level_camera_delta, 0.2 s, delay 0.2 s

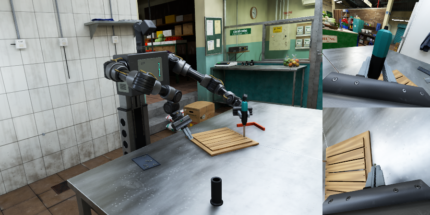R 130 527 1295, 46 82 -34, -85 29 -43, 2. L 450 427 1332, -19 0 -98, -98 1 19, 32. Base. Camera 588, -2 25 97, 100 7 0

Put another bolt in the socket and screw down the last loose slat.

R585498540476446494501 L500507500501500500469 B500500500
